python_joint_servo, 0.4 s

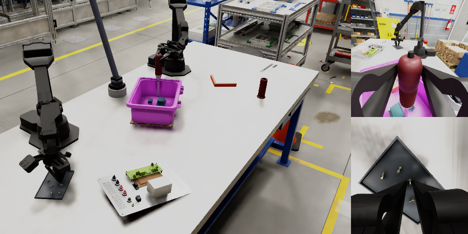R joints -36 5 127 -1 46 63, 312 -656 15, 2 -2 -100, 99 -15 2, 10. L joints 47 -4 121 95 48 68, 242 49 246, -12 -96 -25, -99 12 2, 35. Camera 1162 -1195 852, -47 72 -52, 83 56 3
right.servo_j([-0.630, 0.092, 2.220, -0.010, 0.806, 1.099])
right.gripper.move(0.010)
left.servo_j([0.827, -0.072, 2.108, 1.649, 0.838, 1.185])
left.gripper.move(0.035)

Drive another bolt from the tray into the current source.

right.servo_j([-0.629, 0.092, 2.220, -0.018, 0.817, 1.099])
right.gripper.move(0.000)
left.gripper.move(0.025)
